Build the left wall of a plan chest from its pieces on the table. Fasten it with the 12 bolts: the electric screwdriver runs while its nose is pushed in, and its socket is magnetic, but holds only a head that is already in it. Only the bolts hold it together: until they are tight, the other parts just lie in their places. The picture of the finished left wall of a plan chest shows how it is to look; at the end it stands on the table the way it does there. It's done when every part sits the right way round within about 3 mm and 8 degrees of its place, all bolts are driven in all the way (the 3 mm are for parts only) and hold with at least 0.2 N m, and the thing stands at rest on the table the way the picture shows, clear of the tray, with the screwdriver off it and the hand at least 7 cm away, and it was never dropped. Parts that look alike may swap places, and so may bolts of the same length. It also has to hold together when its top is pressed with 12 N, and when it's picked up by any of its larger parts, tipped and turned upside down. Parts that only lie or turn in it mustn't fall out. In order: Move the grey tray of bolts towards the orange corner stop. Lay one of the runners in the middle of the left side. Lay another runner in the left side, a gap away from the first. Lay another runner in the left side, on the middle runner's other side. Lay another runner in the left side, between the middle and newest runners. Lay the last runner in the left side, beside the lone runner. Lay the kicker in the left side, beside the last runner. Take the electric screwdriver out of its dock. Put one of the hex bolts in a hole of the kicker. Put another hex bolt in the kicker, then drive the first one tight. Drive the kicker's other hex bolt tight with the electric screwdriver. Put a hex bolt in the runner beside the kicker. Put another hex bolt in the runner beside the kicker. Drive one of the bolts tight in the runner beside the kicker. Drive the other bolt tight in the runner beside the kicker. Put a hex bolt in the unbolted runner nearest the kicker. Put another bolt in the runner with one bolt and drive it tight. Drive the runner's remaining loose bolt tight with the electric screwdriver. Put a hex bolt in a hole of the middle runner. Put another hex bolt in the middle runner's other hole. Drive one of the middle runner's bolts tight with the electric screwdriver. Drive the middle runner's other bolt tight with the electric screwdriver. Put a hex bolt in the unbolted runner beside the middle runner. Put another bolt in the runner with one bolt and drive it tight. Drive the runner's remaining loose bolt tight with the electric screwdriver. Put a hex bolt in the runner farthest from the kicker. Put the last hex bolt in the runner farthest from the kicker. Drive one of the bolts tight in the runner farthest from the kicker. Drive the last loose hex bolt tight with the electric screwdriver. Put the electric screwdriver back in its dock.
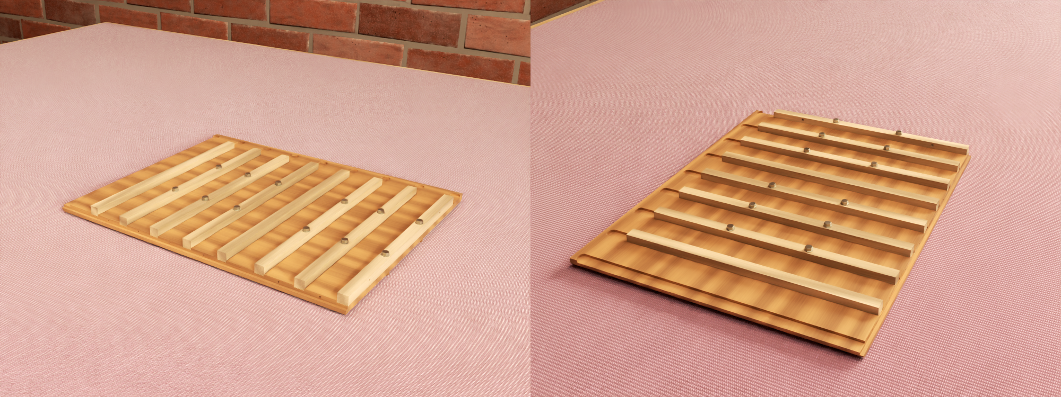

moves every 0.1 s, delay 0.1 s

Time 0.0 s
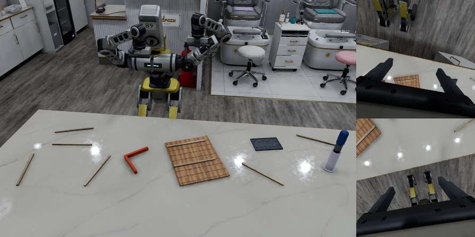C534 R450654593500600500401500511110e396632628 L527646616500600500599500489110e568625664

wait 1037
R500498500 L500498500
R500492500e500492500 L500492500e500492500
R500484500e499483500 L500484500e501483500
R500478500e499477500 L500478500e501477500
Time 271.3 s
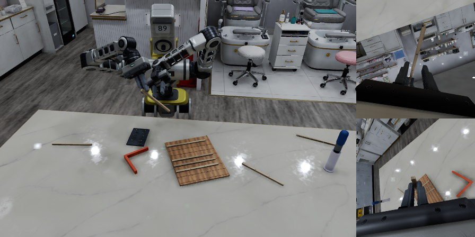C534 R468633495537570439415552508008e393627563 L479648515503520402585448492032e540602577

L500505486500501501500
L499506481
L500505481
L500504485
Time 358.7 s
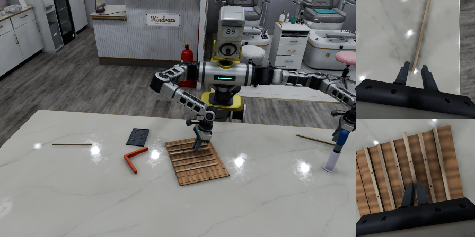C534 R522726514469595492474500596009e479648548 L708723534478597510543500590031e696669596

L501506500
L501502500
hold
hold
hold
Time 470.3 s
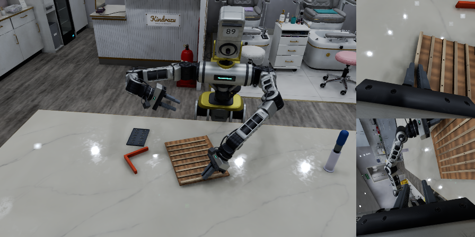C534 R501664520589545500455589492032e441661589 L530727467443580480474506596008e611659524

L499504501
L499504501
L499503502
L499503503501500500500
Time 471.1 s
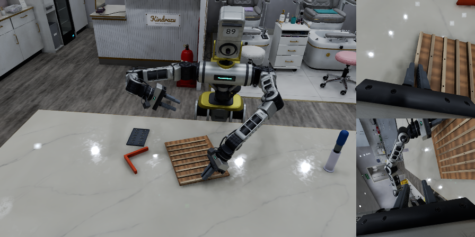C534 R501664520589545500455589492032e441661589 L530728467442580483474502596008e611661524

L501504500
hold
hold
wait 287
L501503500500500500514
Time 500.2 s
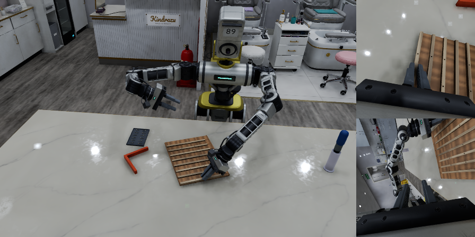C534 R501664520589545500455589492032e441661589 L530728467442580484474500596008e611662524

L501503500500500500512
hold
hold
hold
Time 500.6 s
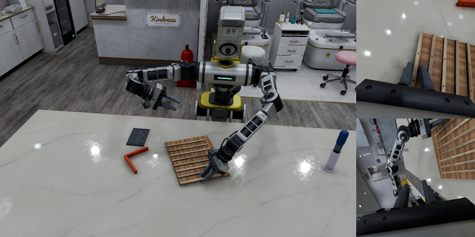C534 R501664520589545500455589492032e442661589 L530728467442579484473500596020e611662524

hold
L500502501
L500499501
L500494501
L501485500
L503477500500499499500
L506470501500498499500e508473501
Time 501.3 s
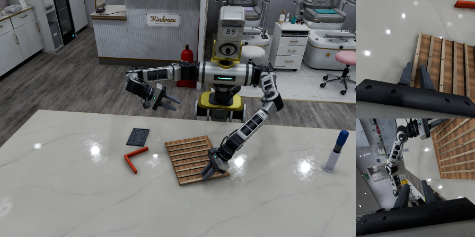C534 R501664520589545500455589492032e441661589 L530724467442580484473500596020e612657524

L513465501500497500500
L522462500500495500500
L528462501500493499540
L531463501499492499540
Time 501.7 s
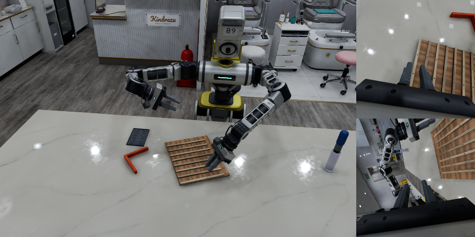C534 R501664520589545500455589492032e441660589 L536711468443580481469501595020e619646525

L533465501499492499540e524464514
L534466501499492499515
L534465502499491499500e526474516
L534465502499491499500
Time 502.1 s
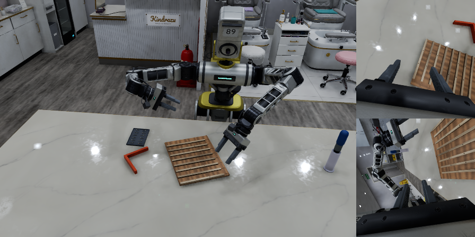C534 R501664520589545500455589492032e441661589 L552693468448580471455503589075e633628533

L534466502499491499500e530485516
L536466503499491499500
L538467503499491500500e532491518
L538467504499491500500
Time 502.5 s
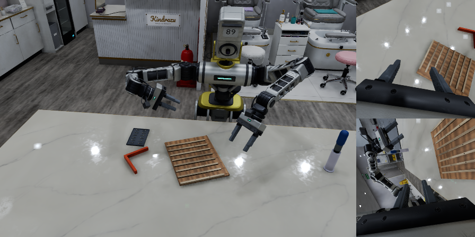C534 R501664520589545500455589492032e442661589 L568677470453580462443505582075e647622541

L540469504499490500500e531496518
L541471504498490500500
L542474504498490500500e529500520
L542475505498490500500e529504520
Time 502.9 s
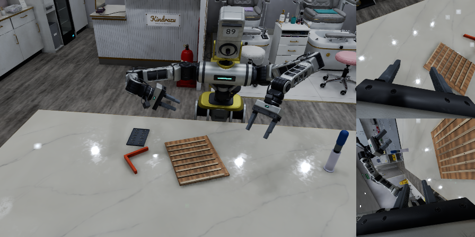C534 R501664520589545500455589492032e441661589 L586664472459579454432507573075e660620550

L543477507497489500500
L544481509497489501500e529510521
L544484510497488501500e530518519
L545487510497488501500
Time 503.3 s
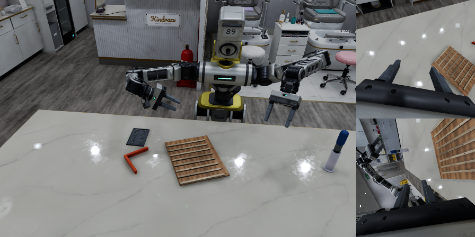C534 R501664520589545500455589492032e441661589 L605655475467576444420509560075e674625559

L545490511497488502500
L546496512497488502500e527528520
L547501513496488502500
L547504513496488502500
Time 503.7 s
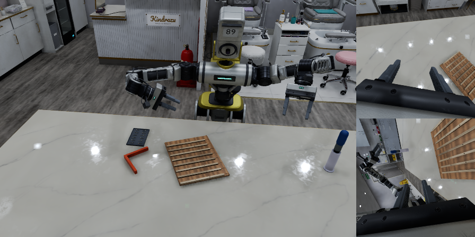C534 R501664520589545500455589492032e442661589 L625651480476572435410509544075e686637569

L546505514496489502500
L546510514496489502500
L546513514496489503500
L544516515495489503500
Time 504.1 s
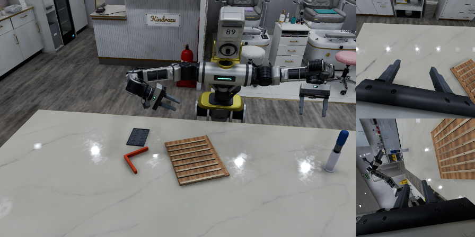C534 R501664520589545500455589492032e442661589 L645655487485566427404508527075e694653580

L542518516495490502500
L541521516496490502500
L540523515496490503500
L538522514495491503500
